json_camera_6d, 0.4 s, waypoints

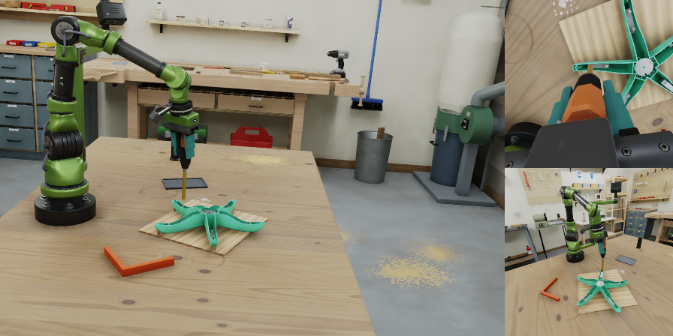R -200 -46 1516, 2 90 43, 82 23 -52, 36. Camera 626, 7 -95 -30
{"arm": {"position": [-0.200, -0.046, 1.516], "rotation": [0.569, -0.359, 0.739, 0.822, 0.229, -0.522], "gripper": 0.036}}

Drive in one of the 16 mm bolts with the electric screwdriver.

{"arm": {"position": [-0.200, -0.043, 1.516], "rotation": [0.569, -0.357, 0.741, 0.822, 0.228, -0.522], "gripper": 0.026}}
